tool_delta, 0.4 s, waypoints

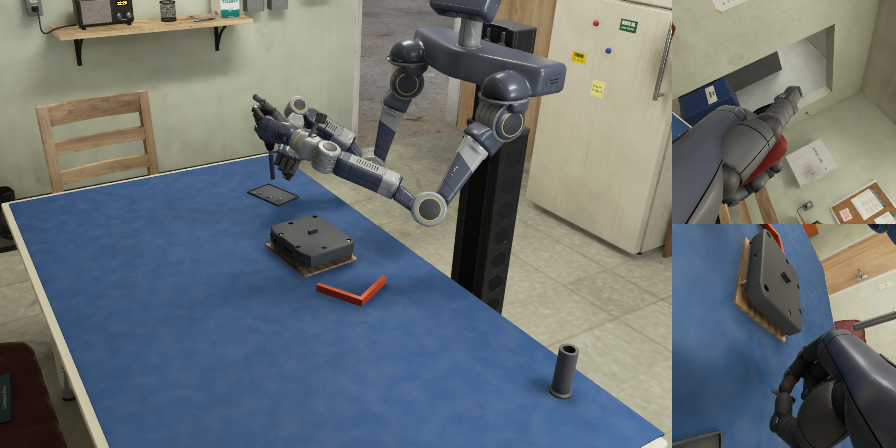R -139 869 1996, -34 91 -24, 25 -16 -96, 0, tips 18 39 106, 19 52 108, 7 45 62, -10 43 56, -22 42 51. L -183 586 1858, -36 -36 86, 90 11 42, 0, tips 69 -94 79, 21 -47 90, 5 -36 80, -11 -30 67, -28 -39 73. Base. Camera 1728, 1 45 89, 100 -2 0

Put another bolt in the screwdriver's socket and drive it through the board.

R491532493487485478500t504521486i505480483m500500500r500500500l500500500 L508497500512502500501t496499501i500502495m500499494r500499495l500500498 B500500500
